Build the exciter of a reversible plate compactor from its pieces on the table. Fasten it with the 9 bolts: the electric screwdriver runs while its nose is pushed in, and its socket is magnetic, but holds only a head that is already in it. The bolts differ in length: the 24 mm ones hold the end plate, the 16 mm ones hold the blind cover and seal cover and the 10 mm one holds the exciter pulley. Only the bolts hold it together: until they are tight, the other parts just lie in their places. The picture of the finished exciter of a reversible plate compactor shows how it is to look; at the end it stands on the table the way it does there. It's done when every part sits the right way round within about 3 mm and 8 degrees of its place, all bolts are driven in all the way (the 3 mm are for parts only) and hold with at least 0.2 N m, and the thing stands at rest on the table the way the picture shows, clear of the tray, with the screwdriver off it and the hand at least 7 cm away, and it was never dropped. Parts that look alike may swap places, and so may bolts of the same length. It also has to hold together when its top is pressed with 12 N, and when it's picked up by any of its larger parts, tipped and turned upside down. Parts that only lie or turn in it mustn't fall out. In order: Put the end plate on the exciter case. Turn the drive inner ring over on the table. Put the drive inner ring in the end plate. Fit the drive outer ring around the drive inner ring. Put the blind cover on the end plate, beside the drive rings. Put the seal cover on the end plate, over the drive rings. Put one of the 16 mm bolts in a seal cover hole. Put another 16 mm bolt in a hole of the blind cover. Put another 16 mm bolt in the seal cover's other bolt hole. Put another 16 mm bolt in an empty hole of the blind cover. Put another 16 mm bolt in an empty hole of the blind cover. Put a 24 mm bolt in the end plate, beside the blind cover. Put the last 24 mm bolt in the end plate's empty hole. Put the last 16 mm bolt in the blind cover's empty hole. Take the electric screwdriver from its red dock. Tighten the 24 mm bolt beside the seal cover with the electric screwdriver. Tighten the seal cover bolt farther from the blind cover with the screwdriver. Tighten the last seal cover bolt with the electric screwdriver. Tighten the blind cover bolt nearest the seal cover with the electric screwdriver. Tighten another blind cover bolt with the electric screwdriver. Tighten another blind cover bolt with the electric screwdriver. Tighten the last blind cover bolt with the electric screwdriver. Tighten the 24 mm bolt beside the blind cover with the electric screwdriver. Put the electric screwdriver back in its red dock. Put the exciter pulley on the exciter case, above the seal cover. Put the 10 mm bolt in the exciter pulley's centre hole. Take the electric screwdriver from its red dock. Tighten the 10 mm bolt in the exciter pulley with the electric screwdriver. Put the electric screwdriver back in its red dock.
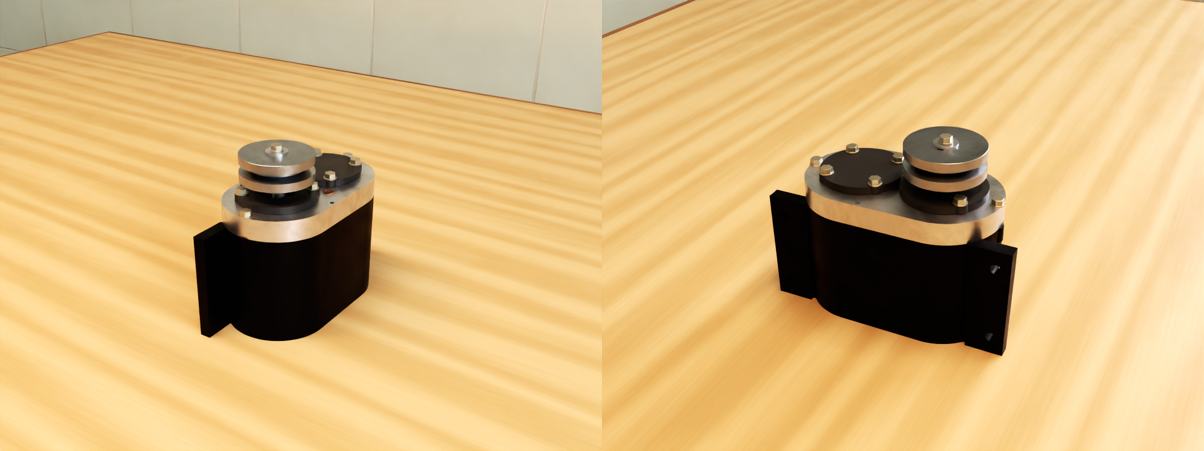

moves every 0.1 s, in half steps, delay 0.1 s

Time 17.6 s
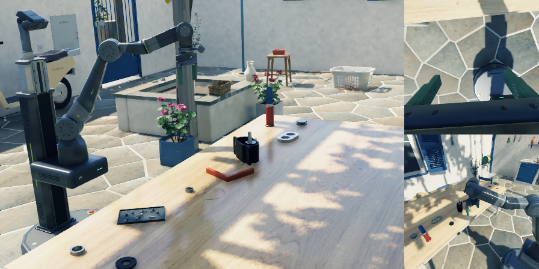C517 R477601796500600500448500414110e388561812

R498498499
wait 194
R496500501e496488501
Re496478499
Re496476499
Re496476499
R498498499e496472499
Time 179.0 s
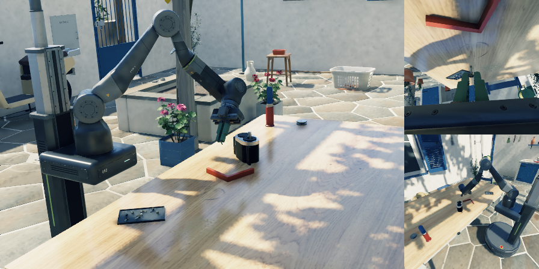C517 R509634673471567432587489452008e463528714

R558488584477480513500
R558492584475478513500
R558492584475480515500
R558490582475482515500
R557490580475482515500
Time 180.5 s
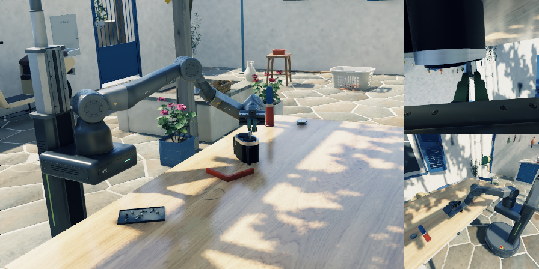C517 R542640718486523404599502486008e478577747

hold
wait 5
R498500499
R498504499501500502500
R498506501
R498504501
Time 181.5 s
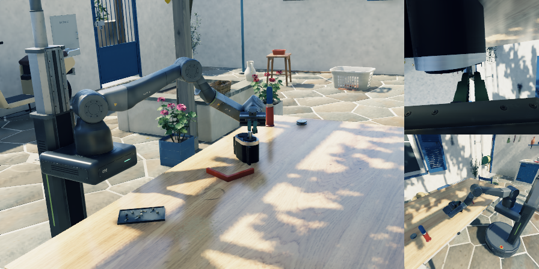C517 R542641717486523404599503486008e478578747

hold
hold
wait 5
R498502499
R498504499
R498506499
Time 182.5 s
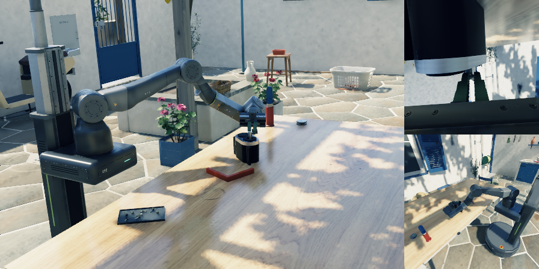C517 R542642717486523404599503486008e479579747

R496504499500500500515
R496500499500500500504
hold
hold
hold
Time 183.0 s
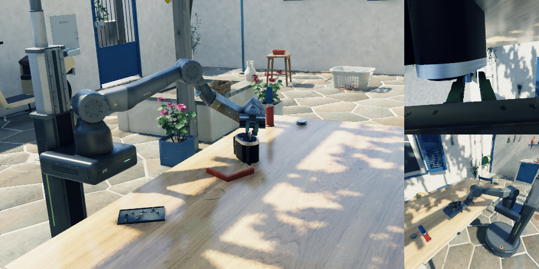C517 R542643717486523404599503486023e479579747

hold
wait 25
R498496499
R498482499
R497464497501500498500
R492450492503502497500
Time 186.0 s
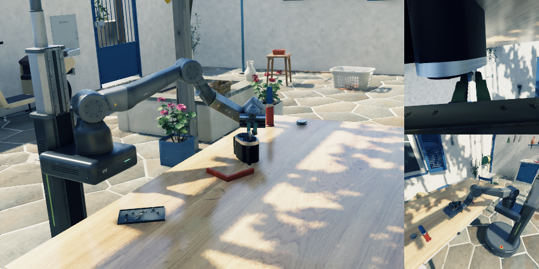C517 R542641717486523404599503486012e478578747

R482450480507504494500
R467462463514508490500
R452478447519512486500
R440494432522516483500
R431504424526518480500
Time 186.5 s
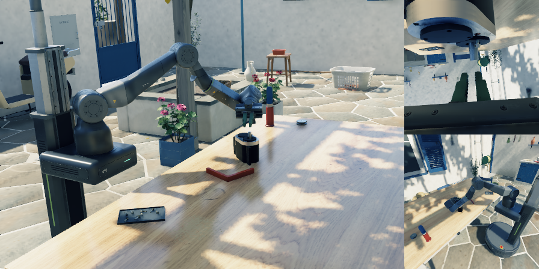C517 R536631710483533407598497481012e475559742

R426506421528520480500
R424506421526522482500
R426506419524524483500
R425506417524526483500
R426506419525526485500
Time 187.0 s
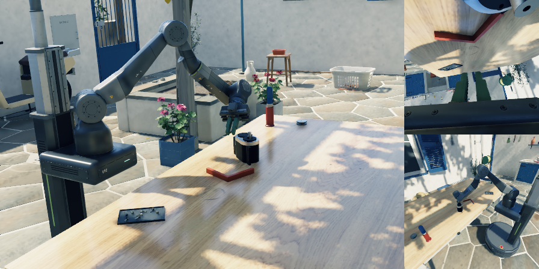C517 R515634686473559424590487458012e465533722

R429508422522524483500
R429510422520524482500
R427512423520526482500
R427516423520526482500
R429518424518526483500
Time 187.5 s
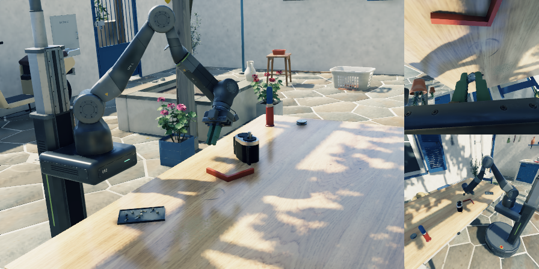C517 R497637667469576443577484438012e457522707

R429516424517526481500
R429516422515524479500
R429516422515524479500
R429516424515526479500
R429518424515526477500
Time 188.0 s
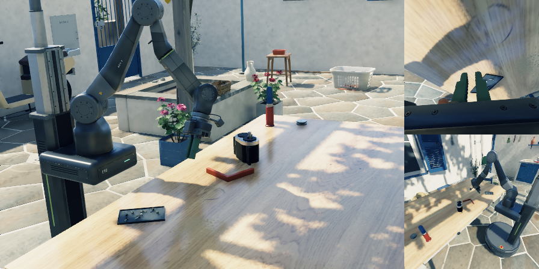C517 R478642646473589463556484419012e447514689

R429522424512526476500
R432522425512526476500
R432524427514526475500
R430524428515526477500
R430524426515526477500
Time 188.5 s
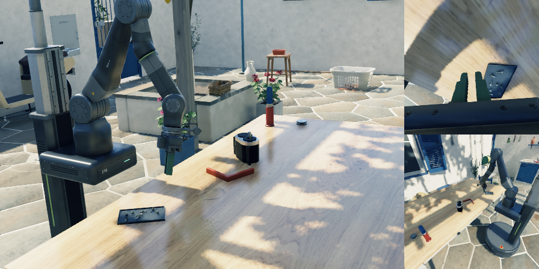C517 R460648625487597481531486406012e437511670

R430522428515526479500
R433522431516524481500
R446520438514522484500
R460524451511518489500
R476536471507510494500
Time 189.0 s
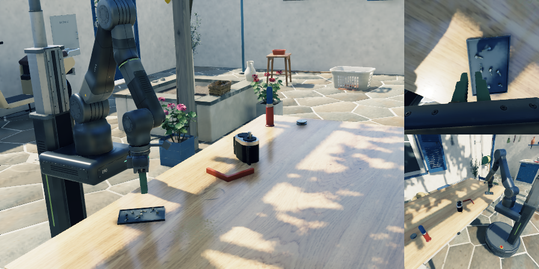C517 R442655606504600497506497400012e426514650

R489546489503504497500
R497538497
R500526500
R499512502
hold
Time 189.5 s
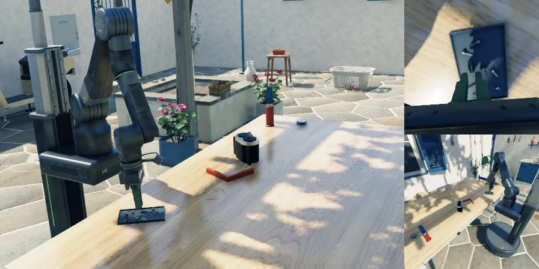C517 R439664602507600500501500400012e427521640

hold
hold
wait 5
R500500500500496500500
R500504500500490500500
R500508500500486500500
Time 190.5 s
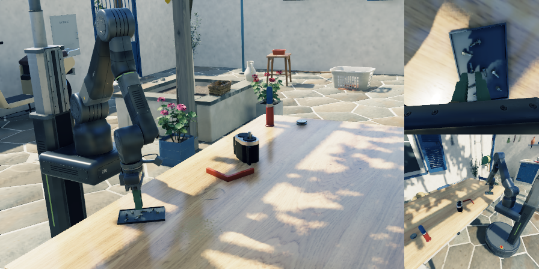C517 R439665602507600500502500400012e427522639

R499508498499486498500
R499510498499490498500
R500514500
R501510502
hold
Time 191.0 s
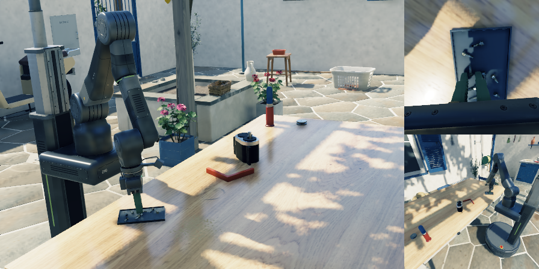C517 R439668601507600501512500401012e428524637

R499498502
hold
hold
hold
R499498502500500500488
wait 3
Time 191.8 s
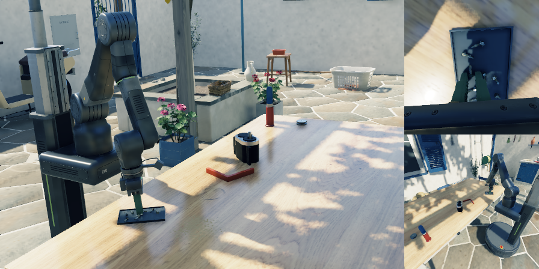C517 R439669601507600501512500401008e429525637

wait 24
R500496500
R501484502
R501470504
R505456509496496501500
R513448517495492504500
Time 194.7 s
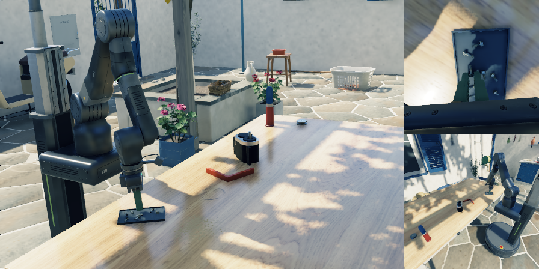C517 R439665601507600501512500401008e428523639

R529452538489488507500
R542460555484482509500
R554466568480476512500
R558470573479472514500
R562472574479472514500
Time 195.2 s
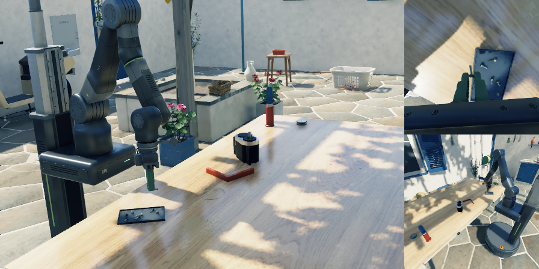C517 R450653614499599488529489405009e431513656

R565472571480472516500
R565472571480472518500
R564474574482472517500
R562474576482474517500
R562472576482474517500
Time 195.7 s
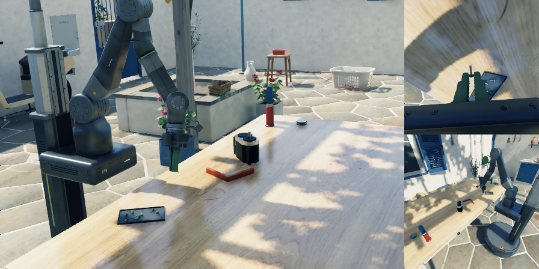C517 R468646634489594468555479420008e439510677

R561472577482474517500
R560472575481474515500
R562476574481472515500
R562478576481472515500
R564480576481474514500
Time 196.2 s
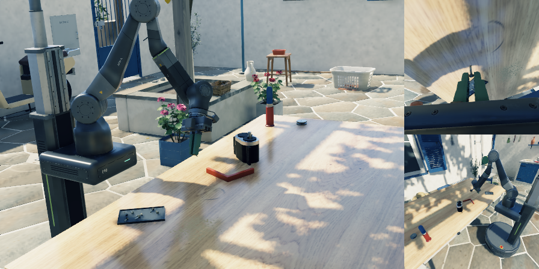C517 R487638656486583446579477443008e447513700

R564482576481474514500
R563482578481474514500
R561482579478474512500
R561484579476474511500
R565486578476474511500
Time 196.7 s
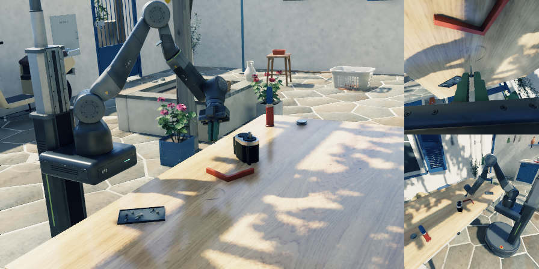C517 R503634676491571430591478466008e453519714

R565488578476474511500
R565488578475474509500
R564488580474476509500
R562490582472476510500
R563490584472478510500
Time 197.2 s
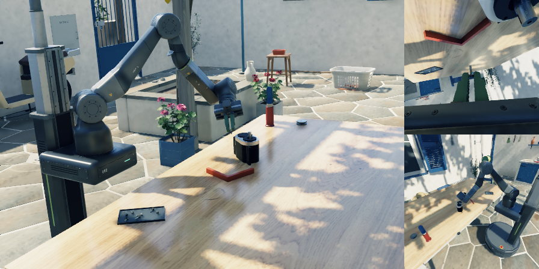C517 R521631698503552414598483493008e460531731

R562488582472480512500
R561488577472482512500
R555490570474484511500
R542502555479488508500
R527516538485492506500
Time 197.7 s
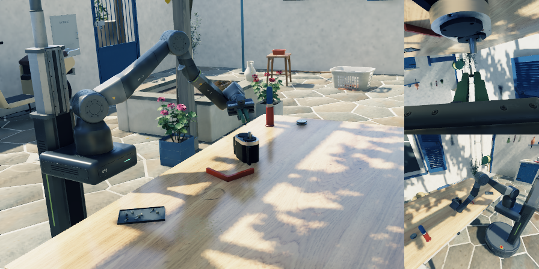C517 R539629720514528405599496513008e468553748

R514534519
R504544507496498501500
R500540500
R498528499
hold
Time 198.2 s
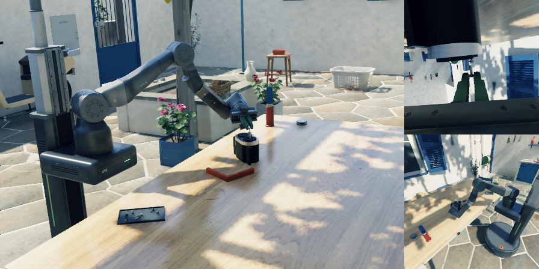C517 R541638723515524404599498515008e471562751

R498502499
hold
hold
hold
R498498499
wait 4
R498500499
R496504499
R496506499
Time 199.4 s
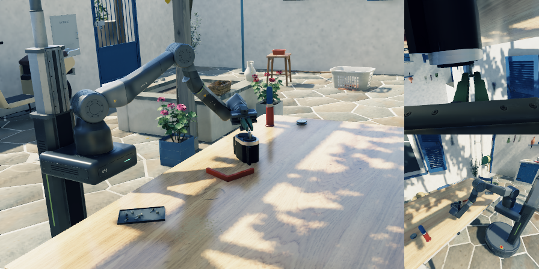C517 R541639723515525404599498515008e471563751

R498506501501498498500
R498504501
R498500499500500500500
hold
hold
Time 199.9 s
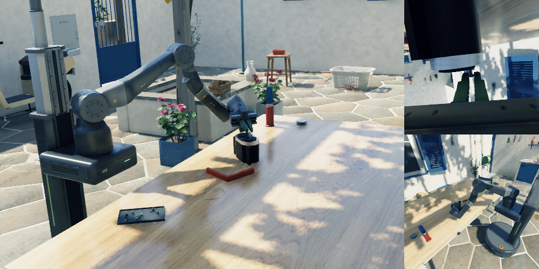C517 R540641723516525404599498516008e471563751

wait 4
R498502501
R498508501
R498510499
R498506499500500500514
R498500499500500500504
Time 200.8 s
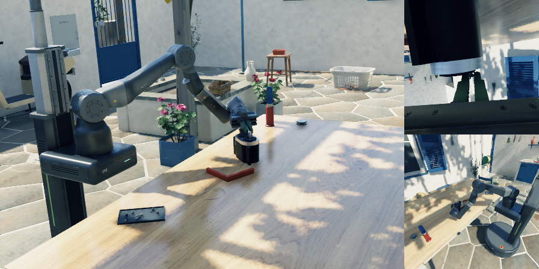C517 R540643723516525404599498516008e472565751

hold
hold
hold
hold
hold
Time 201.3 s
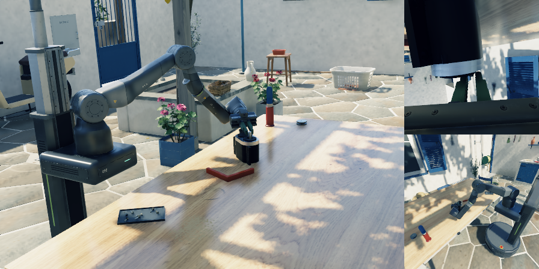C517 R540643723516525404599498516012e472565751

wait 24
R498492499
R498478499
R495462497501500498500
R490452494504502493500
R481452484508508485500
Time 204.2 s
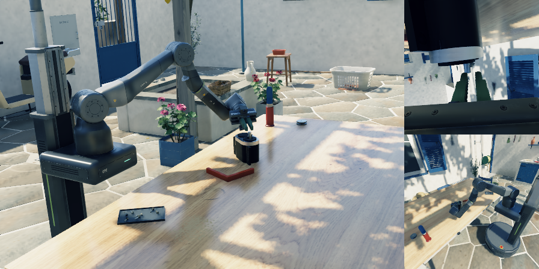C517 R540637722516525405599497516012e471562751

R470466465514514475500
R461482450520518466500
R455496442524524458500
R450502439525530456500
R446506440525532454500
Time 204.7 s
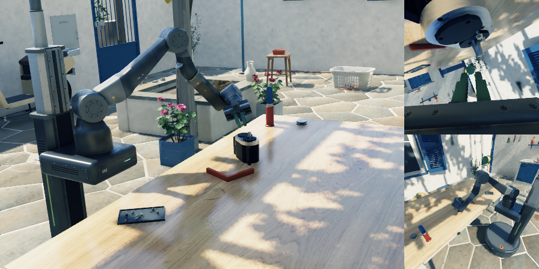C517 R531632711510537408594467496012e466546744

R446506438523534454500
R446504438521536457500
R447504436519540457500
R448506438519540457500
R448508438518542460500
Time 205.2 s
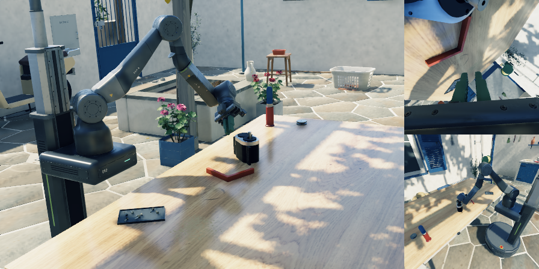C517 R517634694499553415565436459012e462533732

R448506440517544462500
R450506439514546461500
R448506440512546461500
R446508440510548462500
R447508442510548462500
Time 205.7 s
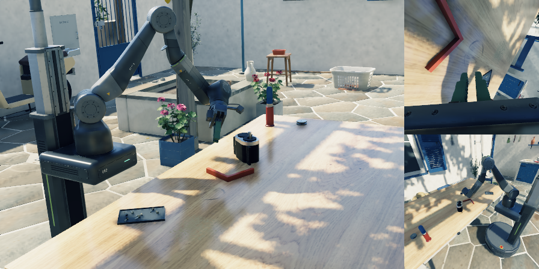C517 R502636676487568428510428431012e456523717

R449508443509550464500
R449508442507552465500
R451510441507552465500
R450510439507552465500
R452510439505554465500
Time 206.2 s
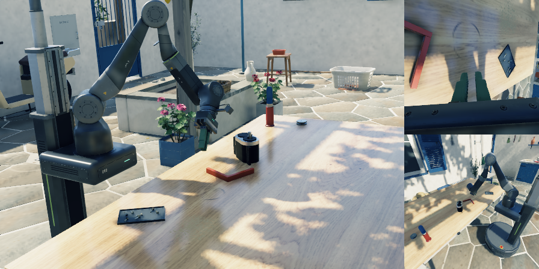C517 R489639660480578441453440435012e452517704

R452514439503556466500
R452514440503556466500
R451512441504556468500
R451510441504556468500
R452512440504558468500
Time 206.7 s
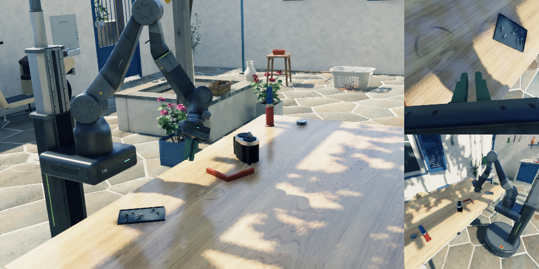C517 R477643645478586454415460467012e448514692

R450514439504558470500
R454516438505558472500
R456516437505560472500
R456516437503562474500
R453516436504562476500
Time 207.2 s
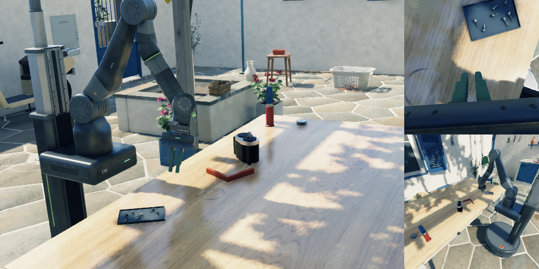C517 R465647628481594470403487519012e442513677

R451514435506560476500
R451512435506562478500
R452510439507564481500
R454510438508564483500
R453512436508562485500
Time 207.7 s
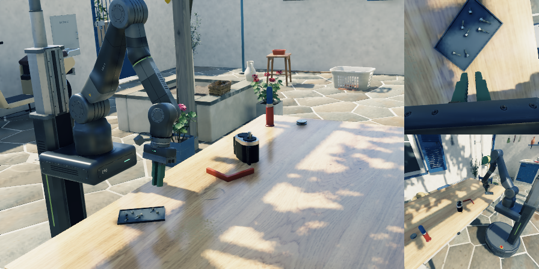C517 R452651611488598486429501571012e435514660

R454516438509560487500
R460518447510552491500
R470524459507540494500
R482538478503522497500
R492544494500510500500
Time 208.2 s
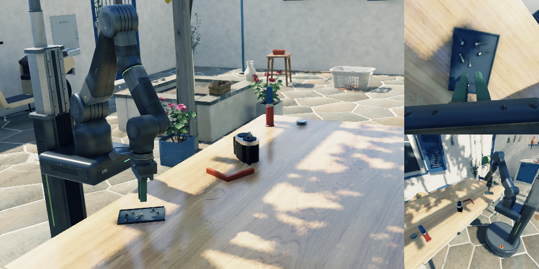C517 R442657596493600498469500595012e430519645

R500538500
R501526502
hold
hold
hold
